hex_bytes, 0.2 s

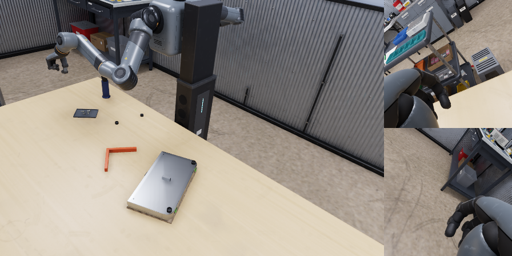R -33 715 2124, 0 100 0, -57 0 82, 15, tips 17 25 107, 26 68 109, 6 43 75, -13 41 67. L -629 664 1361, 0 100 0, 91 0 -41, 15, tips 17 -25 107, 26 -68 109, 6 -44 75, -13 -41 66. Base. Camera 848, 5 57 82, 100 -9 0

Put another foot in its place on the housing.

800800800800800800D87800800800800800800800800800800800800800800800800800800D7D8008008008008008008008008008008008008D6800800
